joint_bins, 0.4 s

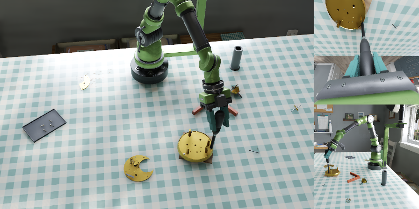R joints -34 17 -11 104 -13 30 4, 476 193 947, 53 13 -84, -28 96 -3, 39. Camera 1229 -98 1974, -64 7 -76, 11 99 0

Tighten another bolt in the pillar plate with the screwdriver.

129 128 128 129 129 127 127 0
